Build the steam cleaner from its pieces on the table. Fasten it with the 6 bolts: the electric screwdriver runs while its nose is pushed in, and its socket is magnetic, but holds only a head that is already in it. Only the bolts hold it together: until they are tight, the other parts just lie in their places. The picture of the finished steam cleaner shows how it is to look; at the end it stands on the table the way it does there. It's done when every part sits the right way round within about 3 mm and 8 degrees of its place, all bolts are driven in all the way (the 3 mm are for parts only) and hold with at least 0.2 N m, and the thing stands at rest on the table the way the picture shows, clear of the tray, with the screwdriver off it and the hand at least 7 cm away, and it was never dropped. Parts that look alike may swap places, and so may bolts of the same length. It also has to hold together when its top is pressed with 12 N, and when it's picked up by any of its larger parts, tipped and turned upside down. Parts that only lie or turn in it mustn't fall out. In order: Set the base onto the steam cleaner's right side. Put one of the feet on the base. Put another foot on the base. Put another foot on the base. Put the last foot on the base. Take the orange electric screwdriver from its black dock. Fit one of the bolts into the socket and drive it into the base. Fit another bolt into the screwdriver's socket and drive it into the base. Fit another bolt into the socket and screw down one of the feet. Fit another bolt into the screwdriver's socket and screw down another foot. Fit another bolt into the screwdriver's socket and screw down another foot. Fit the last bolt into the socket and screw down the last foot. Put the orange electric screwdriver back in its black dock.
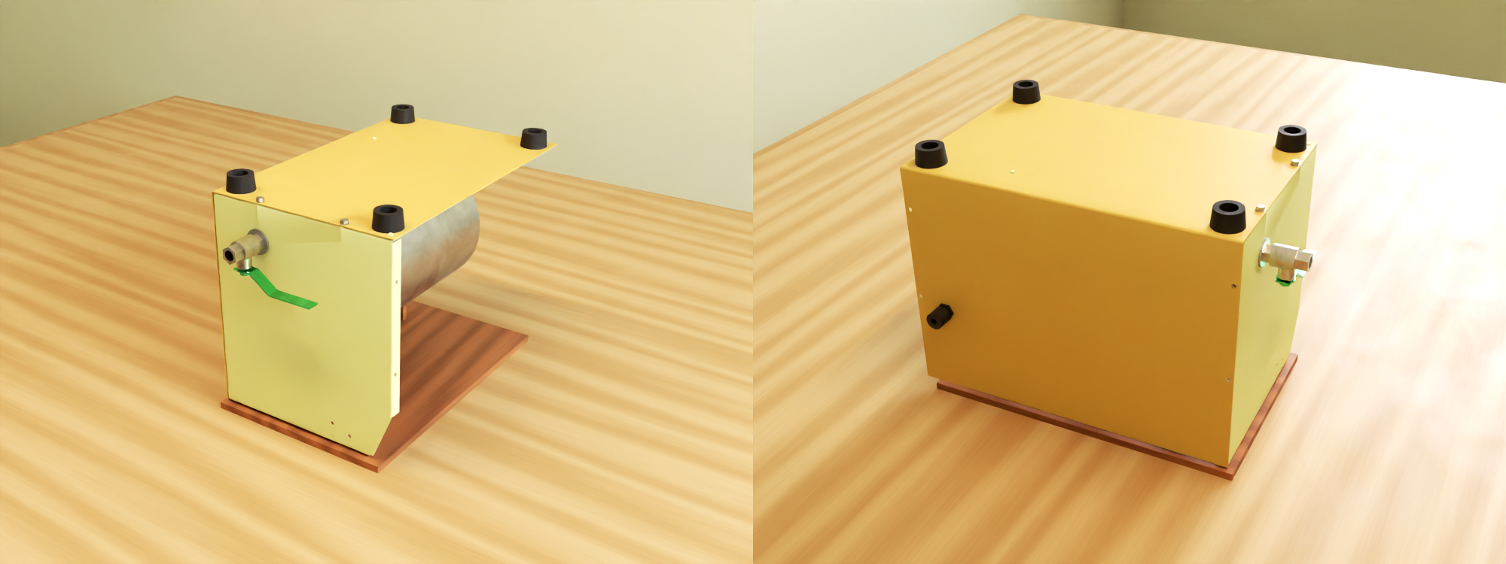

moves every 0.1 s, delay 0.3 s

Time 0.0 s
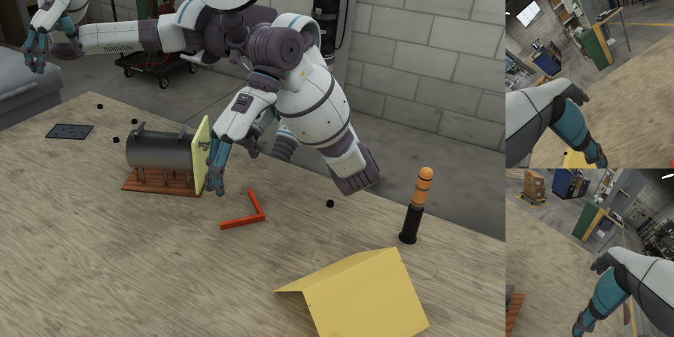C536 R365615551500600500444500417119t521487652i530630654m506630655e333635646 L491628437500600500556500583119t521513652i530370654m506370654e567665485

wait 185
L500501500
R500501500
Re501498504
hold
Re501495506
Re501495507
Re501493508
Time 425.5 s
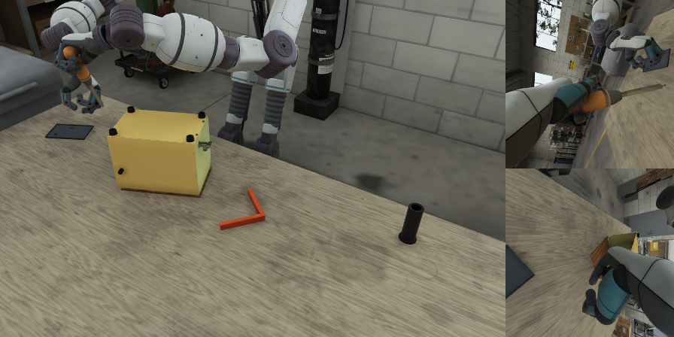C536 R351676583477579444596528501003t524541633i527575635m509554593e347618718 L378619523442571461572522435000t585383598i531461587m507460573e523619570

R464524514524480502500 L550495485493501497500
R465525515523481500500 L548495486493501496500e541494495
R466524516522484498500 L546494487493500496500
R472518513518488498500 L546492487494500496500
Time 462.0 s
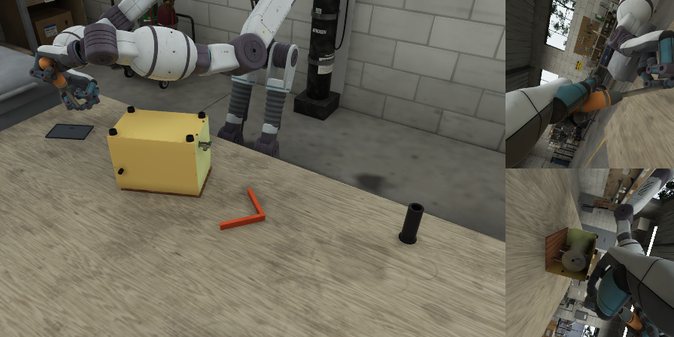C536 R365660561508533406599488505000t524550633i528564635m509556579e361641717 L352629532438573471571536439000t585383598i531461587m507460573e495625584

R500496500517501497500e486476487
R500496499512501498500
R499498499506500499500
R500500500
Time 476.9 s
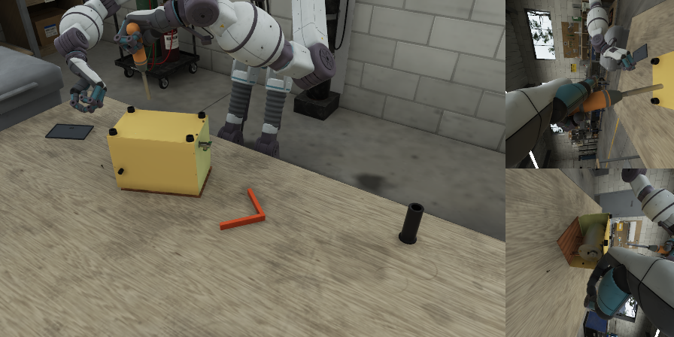C536 R365664565474561425595500467000t524550634i528564635m509555588e348622723 L418600516436555447570515430000t585383598i531461587m507460573e550631573

L549501489494500500500
L541501491495500500500
L530501494497500500500
L516501497499500499500
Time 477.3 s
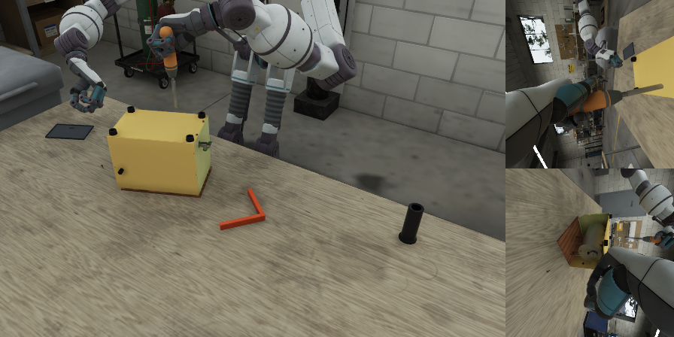C536 R365664565474561425595500467000t524550634i528564635m509555588e348622723 L442600510435548441570508429000t585383598i531461587m507460573e571632577

L506501498
L500500499500500499500
hold
hold
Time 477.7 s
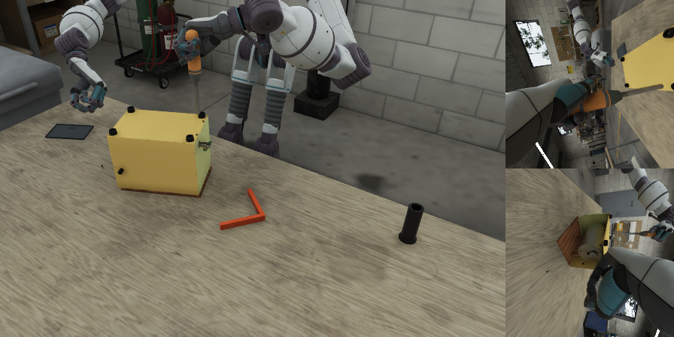C536 R365664565474561425594500467000t524550634i528564635m509555588e348622723 L453600507435545439570505429000t585383598i531461587m507460573e578633579

hold
hold
hold
hold
hold
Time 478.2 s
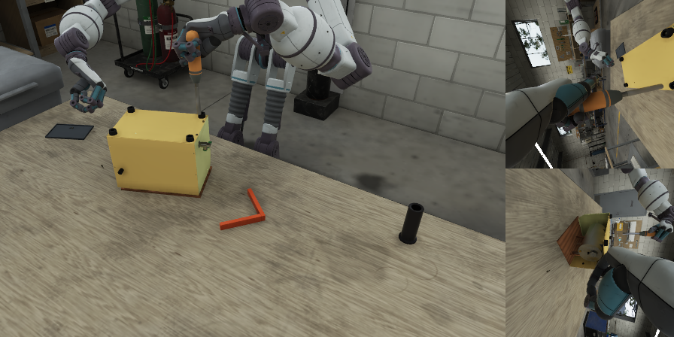C536 R365664565474561425594500467000t524550634i528564635m509555588e348622723 L453601507435545439570504429000t585383598i531461587m507460573e578633579

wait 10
R501504498504504496500t500500499i500502500m500500501
R502510495508509492500t500495499i499507500m500500503
R504516491513514488500t500491500i498511500m500500504
R505521489516519484500t499491500i498510500
R505522489517524483500t500495500m500500502
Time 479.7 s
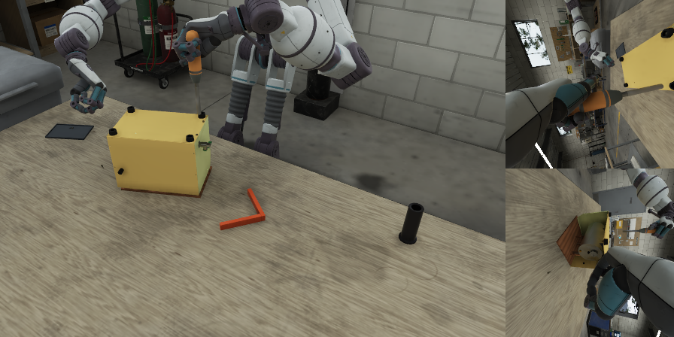C536 R365665564473565429593498463000t524550633i528565635m509555589e348622723 L453601507435545439570504429000t585383598i531461587m507460573e578633579

R505523489516526484500t500498500
R504521490514527485500
R503522491513528486500
R503521491511529486500
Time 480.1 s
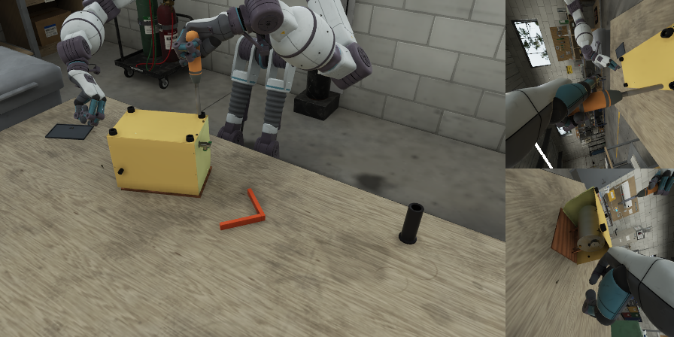C536 R367676561473585454576489436004t524541633i526576635m509555593e350624713 L453601507435545439570504429000t585383598i531461587m507460573e578633579

R503520490509530487500
R504520491508531488500
R504520491507531489500
R503520492505532490500
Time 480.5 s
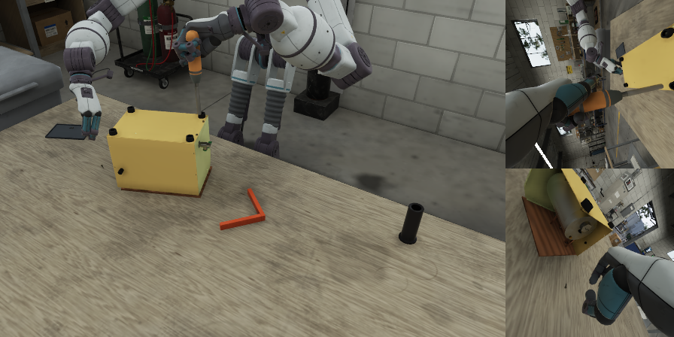C536 R369687557482597484535491407005t524540633i526577635m509555593e357632702 L453601507435545439570504429000t585383598i531461587m507460573e578633579

R502519493503532490500e521521488
R502516495502526493500
R501512496501519496500
R501507498501511498500
